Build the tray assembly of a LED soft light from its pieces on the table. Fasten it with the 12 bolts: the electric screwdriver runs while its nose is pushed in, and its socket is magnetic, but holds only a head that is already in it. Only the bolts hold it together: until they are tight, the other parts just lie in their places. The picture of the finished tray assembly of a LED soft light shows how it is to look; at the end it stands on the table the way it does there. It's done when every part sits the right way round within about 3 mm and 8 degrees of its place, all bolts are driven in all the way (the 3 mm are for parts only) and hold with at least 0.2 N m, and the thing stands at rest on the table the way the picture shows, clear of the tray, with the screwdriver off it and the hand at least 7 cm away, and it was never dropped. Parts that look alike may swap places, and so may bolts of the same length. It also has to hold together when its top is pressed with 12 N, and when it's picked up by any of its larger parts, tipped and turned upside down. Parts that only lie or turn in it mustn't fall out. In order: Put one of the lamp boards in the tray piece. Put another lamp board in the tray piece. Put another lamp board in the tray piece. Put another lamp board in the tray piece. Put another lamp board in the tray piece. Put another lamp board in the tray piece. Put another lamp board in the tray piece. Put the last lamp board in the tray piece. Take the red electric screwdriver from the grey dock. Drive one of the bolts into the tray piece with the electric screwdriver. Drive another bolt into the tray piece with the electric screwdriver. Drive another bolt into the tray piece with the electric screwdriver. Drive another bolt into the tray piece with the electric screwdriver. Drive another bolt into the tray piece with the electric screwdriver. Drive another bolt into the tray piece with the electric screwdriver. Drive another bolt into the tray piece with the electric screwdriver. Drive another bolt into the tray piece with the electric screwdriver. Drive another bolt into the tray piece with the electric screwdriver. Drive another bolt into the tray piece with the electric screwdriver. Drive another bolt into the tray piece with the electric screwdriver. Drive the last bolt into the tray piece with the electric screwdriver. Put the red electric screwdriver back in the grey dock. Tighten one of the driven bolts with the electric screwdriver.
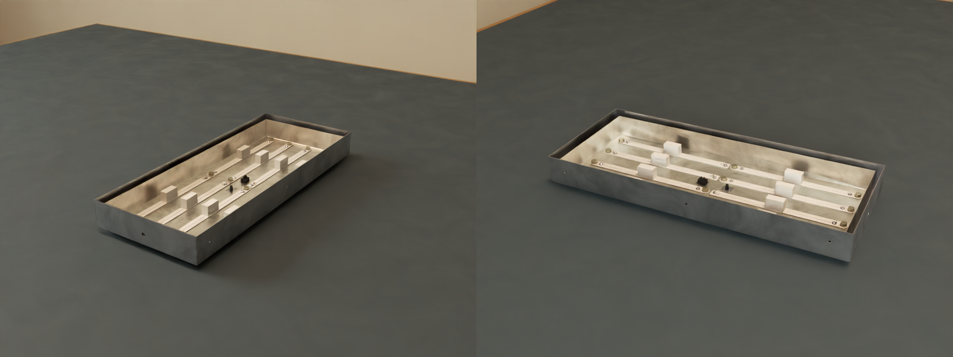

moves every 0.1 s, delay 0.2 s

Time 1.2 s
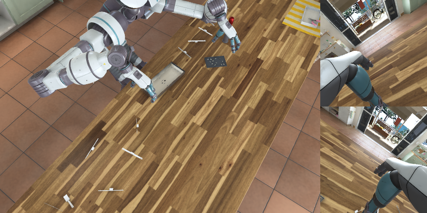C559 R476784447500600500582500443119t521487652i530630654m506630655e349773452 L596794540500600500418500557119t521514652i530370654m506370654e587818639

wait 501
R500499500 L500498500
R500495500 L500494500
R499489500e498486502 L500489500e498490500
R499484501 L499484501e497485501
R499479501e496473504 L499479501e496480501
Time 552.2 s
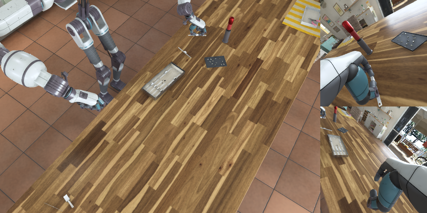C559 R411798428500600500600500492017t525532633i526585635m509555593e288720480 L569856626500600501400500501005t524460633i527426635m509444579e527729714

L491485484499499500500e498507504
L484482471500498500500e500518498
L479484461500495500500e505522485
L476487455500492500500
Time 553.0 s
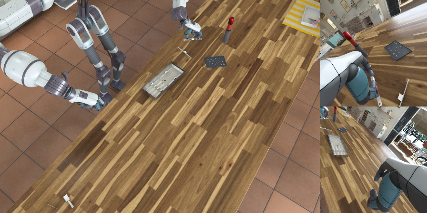C559 R411798428500600500600500492017t525532633i526585635m509555593e288720480 L557847604500600499401500487005t524460633i527426635m509444579e530736704

L474500453501483501500
L475500453501484500500e505514438
L475500452501484500500
L474501452500484500500e498509435
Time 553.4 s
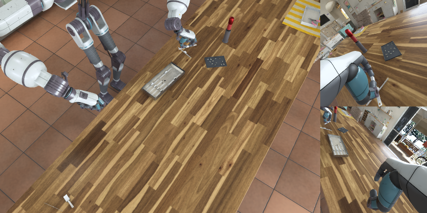C559 R411798428500600500600500492017t525532633i526585635m509555593e288720480 L546846584500600500407500464005t524460633i527426635m509444579e536741680

L473504454501484500500
L474502454501484500500e491512440
L473504454500484500500
L474504452500485500500e484517444
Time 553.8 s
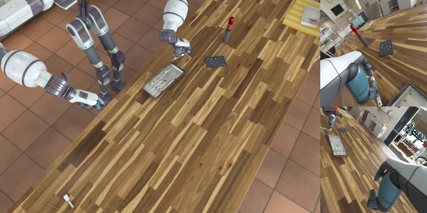C559 R411798428500600500600500492017t525532633i526585635m509555593e288719480 L535847564500600500418500443005t524460633i527426635m509444579e535746654

L474508454500488500500
L474511455500491500500
L478519461500494500500e479519456
L483525467500497500500
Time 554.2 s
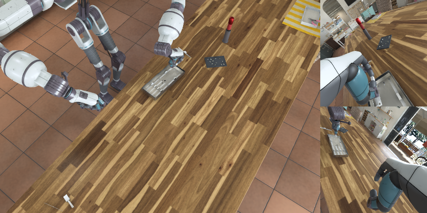C559 R411798428500600500600500492017t525532633i526585635m509555593e288719480 L524849545500600500430500428005t524460633i527426635m509444579e529754630

L491528481
L496527493
L500520500
L500513501e497504499
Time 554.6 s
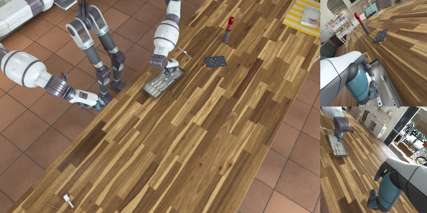C559 R410798428500600500600500492017t525532633i526585635m509555593e288720480 L518859533500600501434501425005t524460633i527426635m509444579e520762615

hold
L500502500
hold
hold
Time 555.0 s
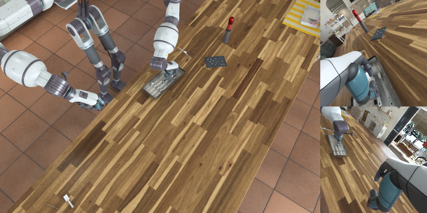C559 R411797428500600500600500492017t525532633i526585635m509555593e288719480 L518864533500600500434500425005t524460633i527426635m509444579e519765614

hold
hold
L500500500500499500500
hold
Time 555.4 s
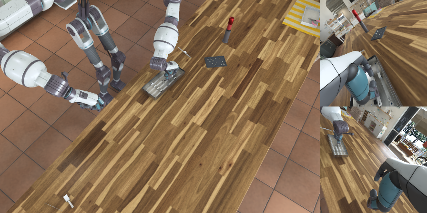C559 R411798428500600500600500492017t525532633i526585635m509555593e288719480 L518864533500600500434500425005t524460633i527426635m509444579e519765614

hold
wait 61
L500500501
L500501501
L500503502
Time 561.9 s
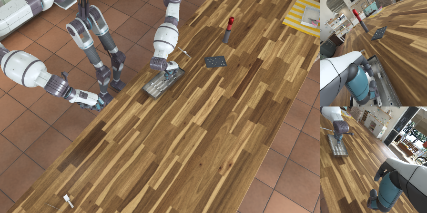C559 R411798428500600500600500492017t525532633i526585635m509555593e288719480 L518864533500600500434500425005t524460633i527426635m509444579e518765614

L500504501
L500503501
L500502500
L500502500
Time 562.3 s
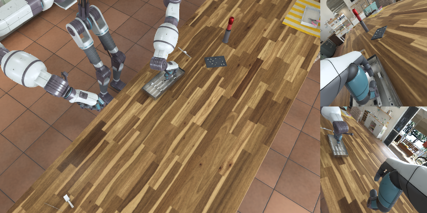C559 R411798428500600500600500492017t525532633i526585635m509555593e288719480 L518865534500600500434500425005t524460633i527426635m509444579e518766615

L500503500
L500503500
L500503500
L500504500
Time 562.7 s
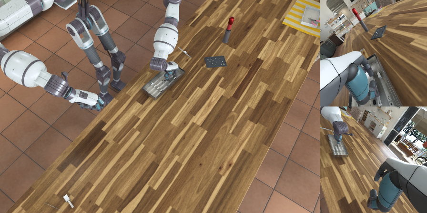C559 R411798428500600500600500492017t525532633i526585635m509555593e288719480 L518866534500600500434500425005t524460633i527426635m509444579e518766614

L500500500
hold
hold
hold
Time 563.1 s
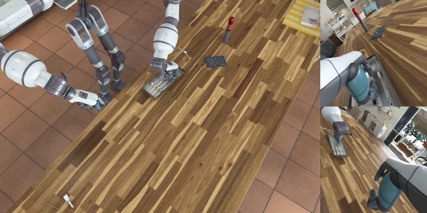C559 R410798428500600500600500492017t525532633i526585635m509555593e288719480 L518866534500600500434500425005t524460633i527426635m509444579e518767615

hold
hold
hold
hold
hold
hold
hold
hold
hold
hold
hold
hold
hold
hold
hold
hold
hold
hold
hold
Lt501496499
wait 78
Lt501497499i501503499
Lt500499500i500501500
Lt500501500i500499500
hold
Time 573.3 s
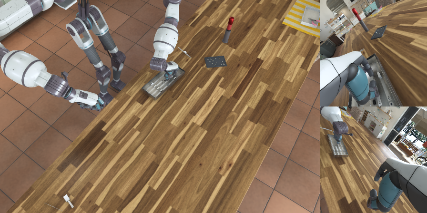C559 R411798428500600500600500492017t525532633i526585635m509555593e288719480 L518866534500600500434500425005t524460633i527426635m509444579e518766615

Lt500501500i500499500
Lt500501500i500499500
Lt500504500i499496500
Lt501508500i499491500m500501505
Lt501509500i499489500m500502509
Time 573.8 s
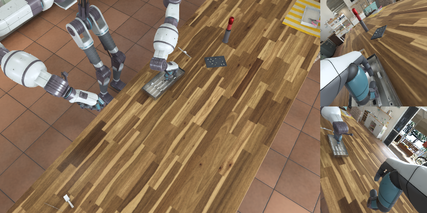C559 R411798428500600500600500492017t525532633i526585635m509555593e288719480 L518866534500600500434500425007t523462633i527424635m509444579e518766615

Lt501505500i499490500m500502509
Lt500501500i499493500m500500507
Lt500499500i500499501m500499506
Lt500498499i500502500m500499503
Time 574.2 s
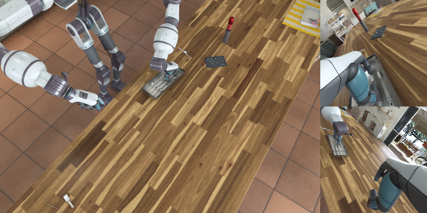C559 R411798428500600500600500492017t525532633i526585635m509555593e288719480 L518866534500600500434500425020t524470633i525413634m509446588e518766615

Lt500497499i500505500m500500498
Lt500497499i500505499
Lm500500496
Lt500498500i500502500m500500496
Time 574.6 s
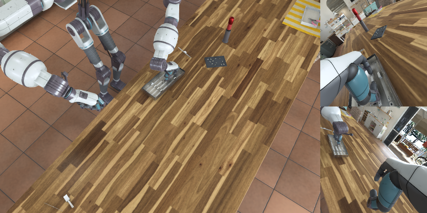C559 R411798428500600500600500492017t525532633i526585635m509555593e288719480 L518866534500600500434500425017t524467632i525415634m509445590e518766615

Lt500502501i500498501m500500505
hold
hold
hold
